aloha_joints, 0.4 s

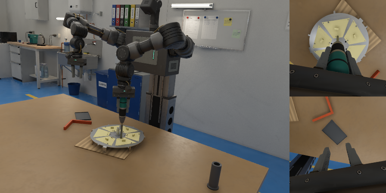R joints 116 44 -116 125 -73 11 -40, 440 -300 1047, 0 0 -100, 47 -88 0, 40. L joints 104 22 -120 103 -63 6 34, 515 182 960, 1 0 -100, 70 -71 0, 36. Torso joints 791. Base. Camera 1362 953 1353, -77 -58 -26, -61 79 7
[1.810, 0.381, -2.099, 1.802, -1.104, 0.112, 0.596, 0.32, 2.025, 0.776, -2.029, 2.179, -1.281, 0.184, -0.703, 0.37, 0.791, 0.000, 0.000, 0.000]

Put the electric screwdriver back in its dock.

[1.933, 0.450, -2.091, 1.862, -1.141, 0.206, 0.570, 0.00, 2.032, 0.774, -2.025, 2.181, -1.285, 0.192, -0.699, 0.37, 0.788, 0.000, 0.000, 0.000]
